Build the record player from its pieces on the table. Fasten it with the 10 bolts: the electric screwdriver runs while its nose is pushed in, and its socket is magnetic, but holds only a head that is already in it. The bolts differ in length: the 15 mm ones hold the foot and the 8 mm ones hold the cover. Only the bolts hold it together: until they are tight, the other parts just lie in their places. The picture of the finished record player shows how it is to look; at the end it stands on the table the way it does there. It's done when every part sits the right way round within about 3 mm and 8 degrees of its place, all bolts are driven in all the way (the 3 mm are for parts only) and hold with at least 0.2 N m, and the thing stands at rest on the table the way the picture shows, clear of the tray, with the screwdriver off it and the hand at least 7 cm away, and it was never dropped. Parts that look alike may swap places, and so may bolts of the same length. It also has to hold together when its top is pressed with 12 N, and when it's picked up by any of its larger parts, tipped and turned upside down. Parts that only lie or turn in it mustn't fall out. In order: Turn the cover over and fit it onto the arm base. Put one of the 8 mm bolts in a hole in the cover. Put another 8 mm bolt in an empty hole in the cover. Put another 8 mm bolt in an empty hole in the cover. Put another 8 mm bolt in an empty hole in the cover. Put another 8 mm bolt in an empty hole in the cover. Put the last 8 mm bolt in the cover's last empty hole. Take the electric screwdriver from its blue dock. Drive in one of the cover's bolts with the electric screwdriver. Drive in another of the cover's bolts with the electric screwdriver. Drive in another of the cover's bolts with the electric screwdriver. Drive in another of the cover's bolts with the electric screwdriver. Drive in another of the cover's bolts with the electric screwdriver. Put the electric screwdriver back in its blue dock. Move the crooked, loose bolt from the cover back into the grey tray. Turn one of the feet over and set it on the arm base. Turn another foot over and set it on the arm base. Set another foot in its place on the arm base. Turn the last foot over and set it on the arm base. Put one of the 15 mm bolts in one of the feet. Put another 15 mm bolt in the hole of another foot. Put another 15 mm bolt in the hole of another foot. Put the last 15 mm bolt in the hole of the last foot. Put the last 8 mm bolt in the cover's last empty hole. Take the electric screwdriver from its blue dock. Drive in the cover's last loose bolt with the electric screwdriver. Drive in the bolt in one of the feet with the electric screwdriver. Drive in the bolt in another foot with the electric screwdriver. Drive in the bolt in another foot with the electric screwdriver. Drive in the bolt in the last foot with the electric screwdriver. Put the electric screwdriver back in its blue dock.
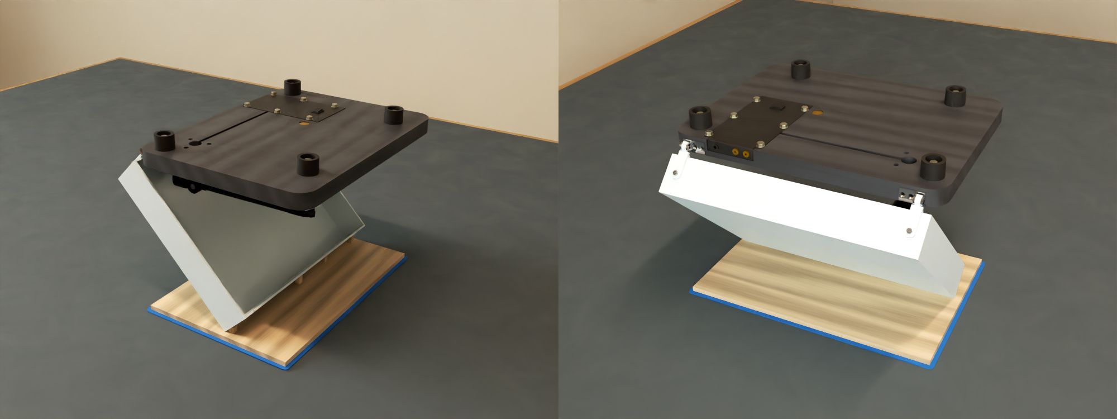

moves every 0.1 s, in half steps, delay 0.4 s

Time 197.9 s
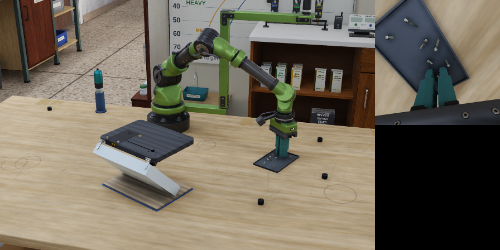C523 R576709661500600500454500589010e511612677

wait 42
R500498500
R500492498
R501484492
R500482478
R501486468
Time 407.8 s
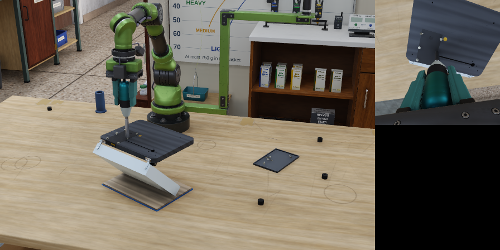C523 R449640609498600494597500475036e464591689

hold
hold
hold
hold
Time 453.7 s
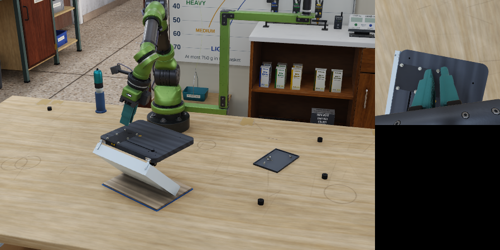C523 R445662625468594511533500594014e469588693

R498508500
hold
R500502498
R500502500
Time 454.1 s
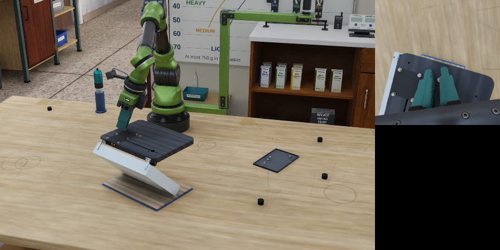C523 R443666626467594509525500597014e468587694

R500502500
hold
hold
hold
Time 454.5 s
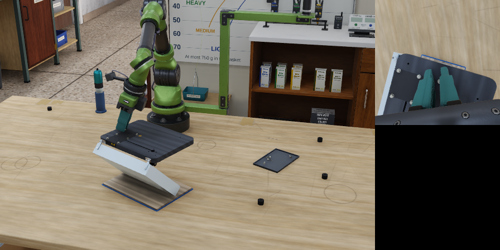C523 R442667625467594509525500597014e467588694

hold
hold
hold
hold
R500500502
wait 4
R500500500500500500486
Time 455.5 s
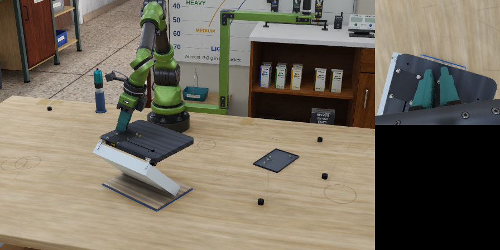C523 R442667626467594509525500597014e467588694

hold
hold
hold
hold
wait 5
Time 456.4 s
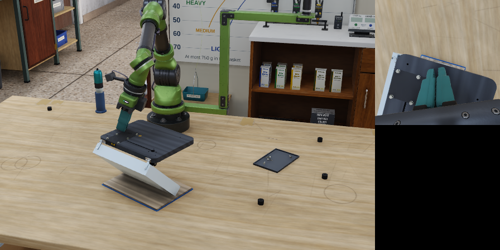C523 R442667626467594509525500597006e467588694

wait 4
R502500500500500502500
R502498500502500504500
R500498498502500506500
R500496498502500506500
R500498498501500508500
R502498498501500510500
R502498500501500510500
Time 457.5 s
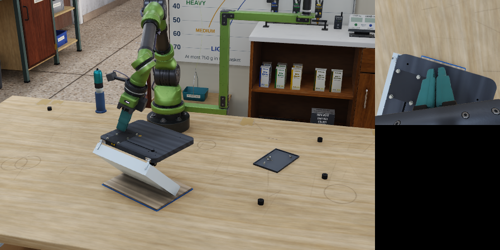C523 R442667626464593509525500597006e468588694

R502498498501500510500
R502498498503500510500
R500498498503500508500
R500498498501500508500
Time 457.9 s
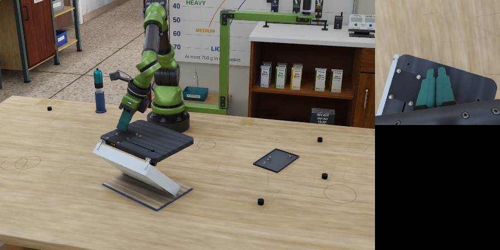C523 R442667626458590511525500597006e469588693

R500498500501500510500
R502496500501500510500
R502498500501500510500
R502498498503500510500
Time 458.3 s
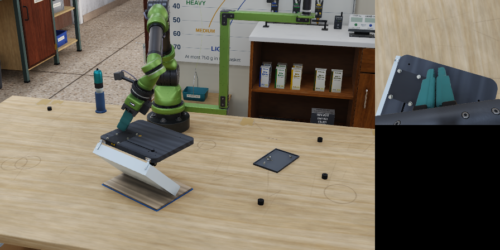C523 R442666626452587513525500597006e471589691

R502498500503500510500
R502498500501500510500
R502498500501500508500
R500500500504500506500
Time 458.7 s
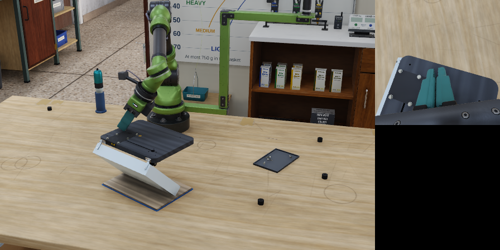C523 R443666626445582514525500597006e472589690

R500500500502500504500
R500500500502500504500
hold
hold
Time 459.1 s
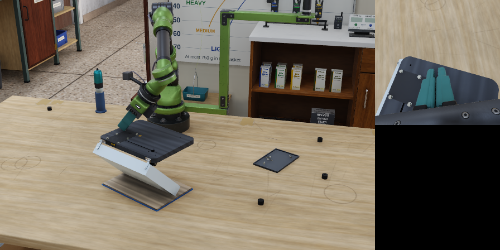C523 R443666626439578515525500597006e474590689

hold
hold
hold
hold
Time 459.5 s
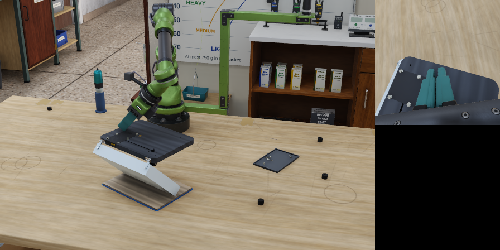C523 R443666626438576516525500597006e475591688

R500498500
R498496500
R498496500
R498496500
R498494500
R496494500
R496494500
R498492500
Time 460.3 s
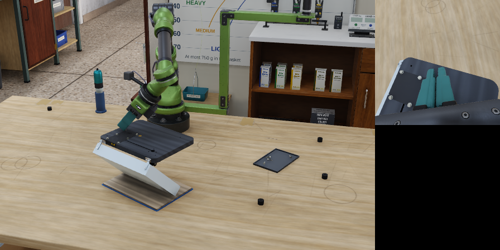C523 R443665626438576516525500597006e475591688

R500492500
R500494500
hold
hold
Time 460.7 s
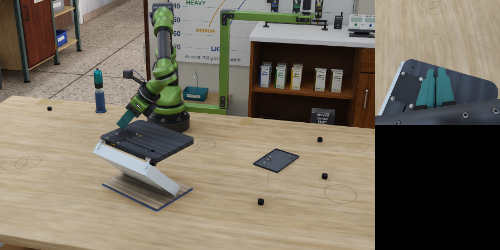C523 R442664626438577516525500597006e474590688

hold
hold
hold
hold
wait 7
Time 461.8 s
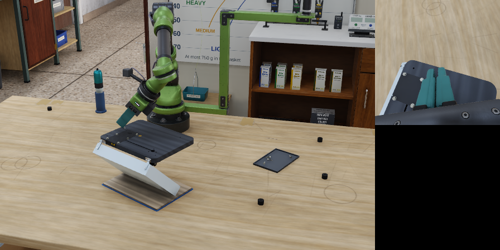C523 R442663626438576516525500597006e474590689

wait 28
R500496500498502500500
R500490500496502498500
R500488500492508495500
R500488500485518491500
R502488500477528486500
R504490500471536482500
R504496500468542479500
R504498500468546477500
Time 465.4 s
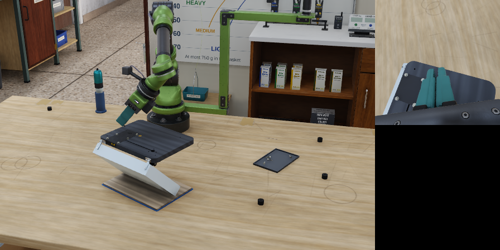C523 R442661626439578516528502596006e474590690

R504500500470548476500
R504500498472550474500
R504502498476550472500
R502500498478552472500
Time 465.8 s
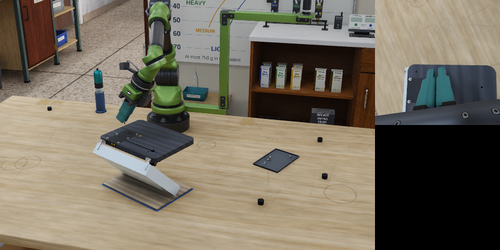C523 R443659626453588512552516584006e472588693

R502500498482552472500
R504500498484552473500
R506500498488554471500
R506500498490554469500
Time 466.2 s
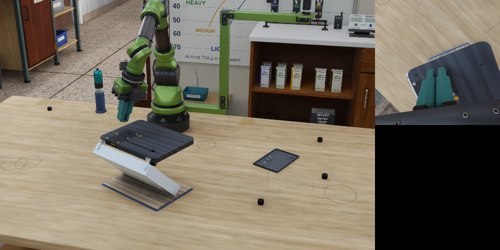C523 R444659625475597507582517554006e469586697

R504502498495554467500
R504502500497552468500
R506500500501552468500
R506500498503552466500
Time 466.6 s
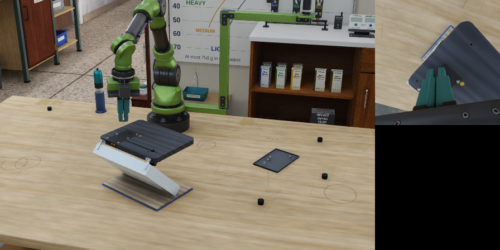C523 R444659625497600500599503516006e466586698

R504500498507552464500
R504500498509550465500
R504500498513548465500
R502500500515548463500
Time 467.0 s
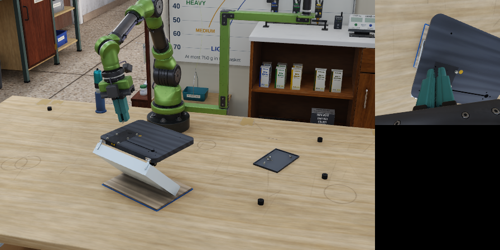C523 R446659625520598494595479476006e463586699

R502500500517546463500
R504502500519544461500
R504502498523544462500
R502500500525542460500
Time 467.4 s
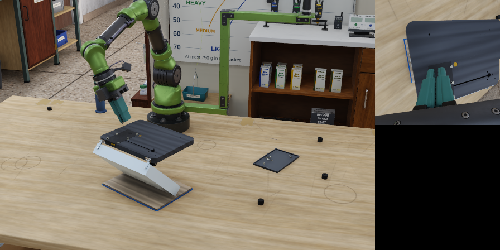C523 R447659624542590488570460442006e459588697

R502500500527538460500
R502500500529536460500
R502502498531534458500
R502504500533532459500
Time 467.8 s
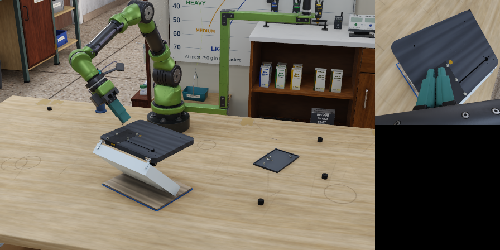C523 R447660624561577483533455417006e454590695

R502506500531526462500
R502508500527522468500
R500508500520516476500
R498508500513510483500
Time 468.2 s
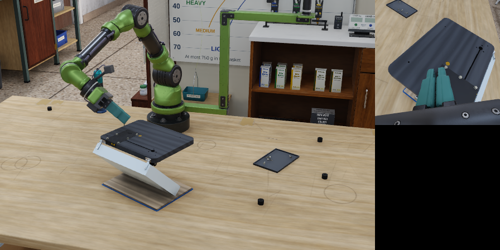C523 R448660624577560479496471404006e449594691

R498506498507504493500
hold
hold
R502500502500500500500
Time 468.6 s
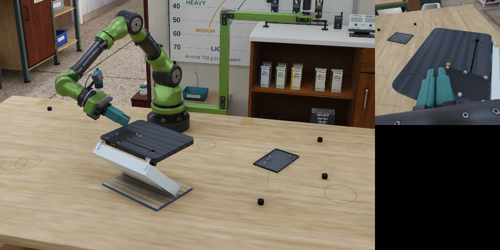C523 R448661624586545475475494403006e445598688

hold
R500500500
hold
hold
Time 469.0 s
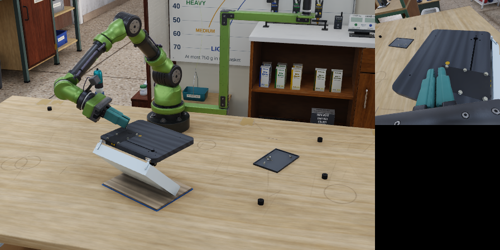C523 R448662624587542475473498404006e444599687

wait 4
R498502500
R496506498
R494510496
R496508498
R498506500
hold
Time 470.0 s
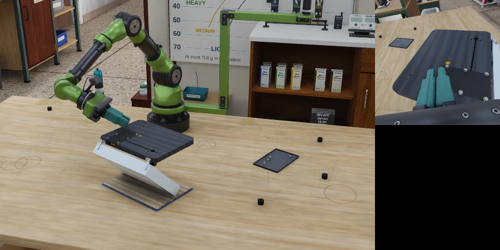C523 R448662624587542475473498404006e444599687

hold
hold
hold
hold
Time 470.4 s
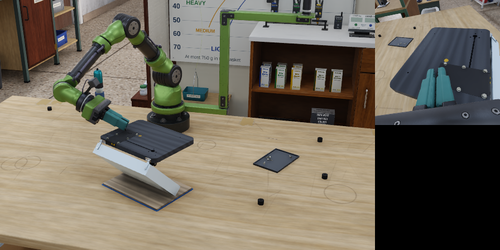C523 R447664624587542475473498404006e443600686

hold
R500498500
hold
R504496504
R506500506
R504506504
hold
R500504500
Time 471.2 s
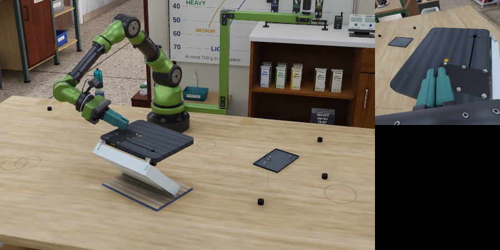C523 R447663624587542475473498404006e443600686

hold
hold
hold
hold
R500502500
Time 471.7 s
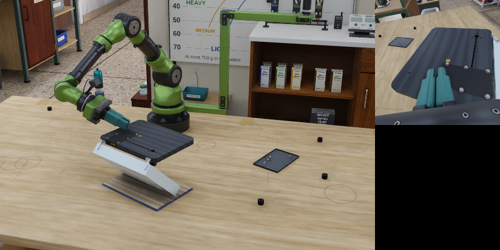C523 R448664624587542475473498404006e444599687

R500498500
R500496500
hold
R502502500
R500506500
R500506500
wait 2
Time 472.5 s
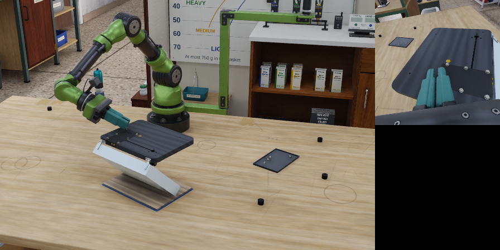C523 R448663624587542475473498404006e444599687

hold
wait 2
R500502500
R500498500
R500496502
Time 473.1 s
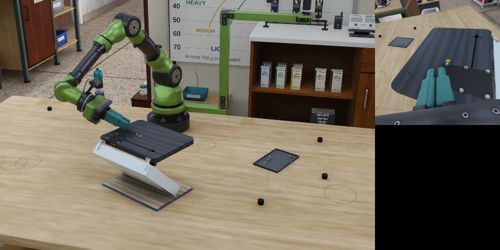C523 R448664624587542475473498404006e444599687

R502498502
R502504502
R500506500
R500506500
hold
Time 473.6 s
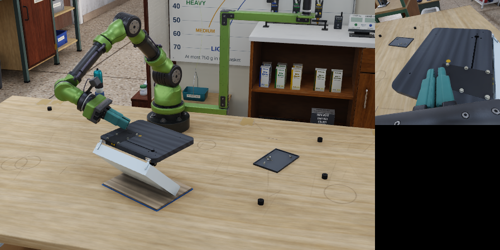C523 R448663625587542475473498404006e444599687

hold
hold
hold
R500504500
R500500500
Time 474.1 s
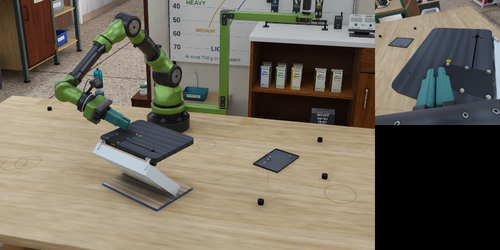C523 R448664625587542475473498404006e444599687

R500496500
R500496502
R498500502
R498504500
R500506500
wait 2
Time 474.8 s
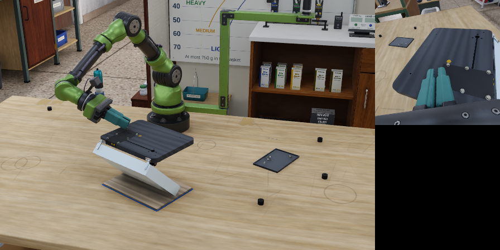C523 R448663625587542475473498404006e444599687

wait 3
R500502500
R500498500
R500496500
R498496498
R498500498
R498506498
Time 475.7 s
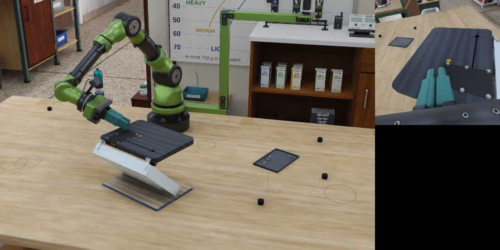C523 R448664625587542475473498404006e444599687

hold
R500504500
hold
R500500500
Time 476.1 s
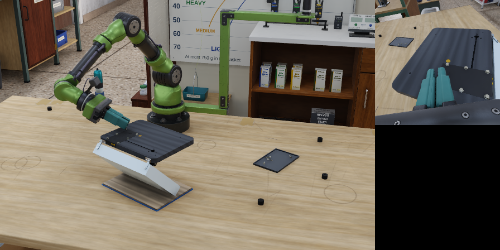C523 R447663624587542475473498404006e444599687

hold
hold
R500502500
R500504500
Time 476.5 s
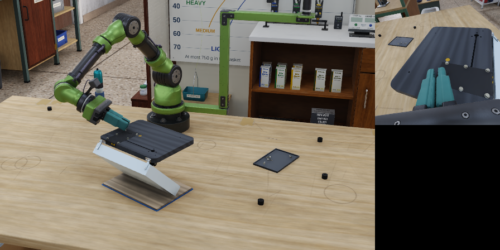C523 R447664624587542475473498404006e443599687

R500504500
R500504500
hold
hold
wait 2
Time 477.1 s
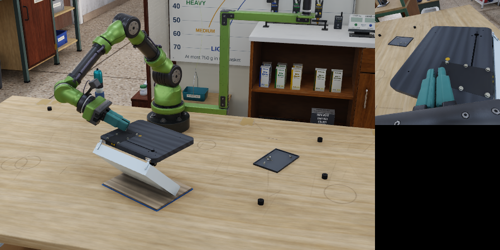C523 R447665624587542475473498404006e443600686

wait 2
R500498500
R500490500
R500488502
hold
R500502502
R500506500
R500506500
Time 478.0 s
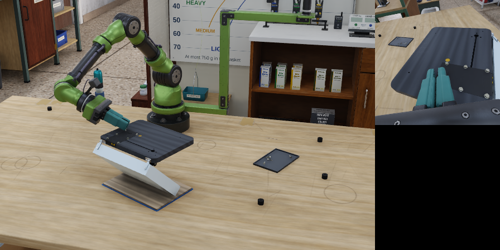C523 R447663624587542475473498404006e444599687

hold
hold
hold
hold
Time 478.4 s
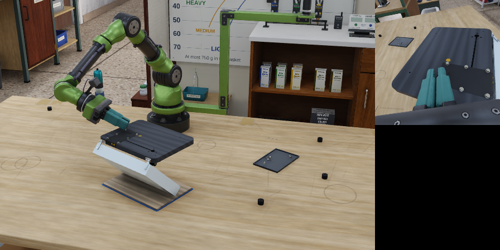C523 R447664625587542475473498404006e444599687

hold
R500500500
R500498500
R500496498
hold
R500502498
R500506498
R500506500
hold
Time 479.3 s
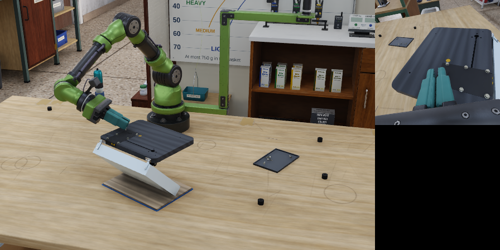C523 R447663624587542475473498404006e444599687

hold
R500500500
hold
hold
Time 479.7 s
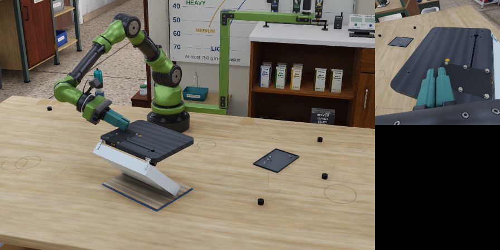C523 R447664624587542475473498404006e443600687

R500502500
R502504500
R502506500
R500506498
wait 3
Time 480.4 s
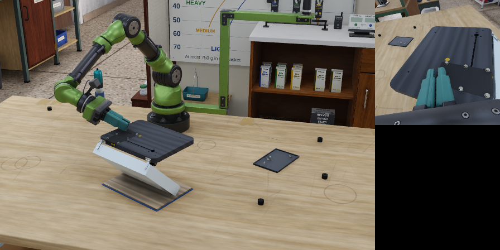C523 R447664624587542475473498404006e443600686

hold
hold
R500504500500500500515
R500504500500500500508
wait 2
R500498500
R498490500
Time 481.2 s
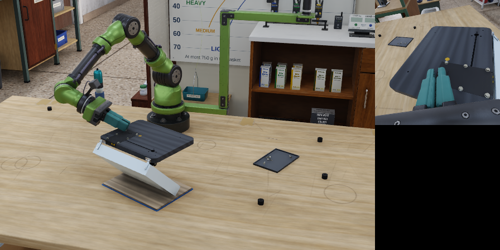C523 R447665624587542475473498404006e443600686

R494480500
R490476503
R490476505
hold
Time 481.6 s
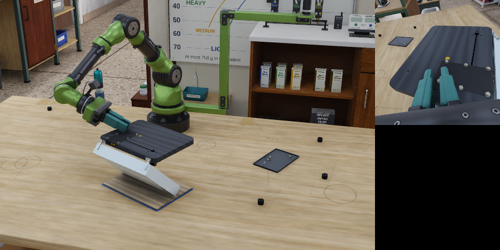C523 R447665624587542475473498404014e443600686

R498496500
hold
hold
hold
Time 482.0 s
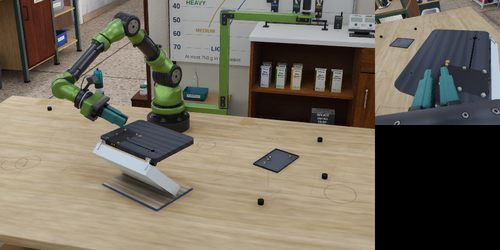C523 R446660625587542475473498404014e443599688

hold
hold
hold
hold
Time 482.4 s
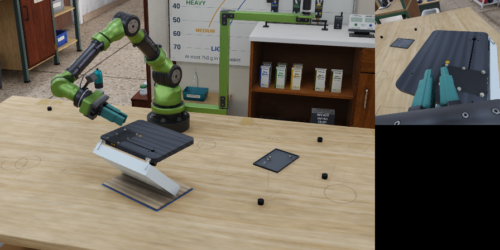C523 R445660625587542475473498404014e443599688

hold
hold
hold
hold
